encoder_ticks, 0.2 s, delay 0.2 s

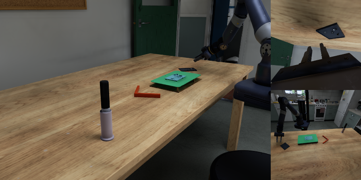R joints 19 48 96 115 31 16, 637 -86 76, 79 22 -57, -47 82 -34, 30. Torso joints 430. Base. Camera -494 1226 417, 78 -53 -33, -57 -82 -1
2262,2590,3144,3358,2404,2229,30,430,0,0,2048

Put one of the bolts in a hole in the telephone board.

2216,2602,3159,3539,2362,2361,30,430,0,0,2048
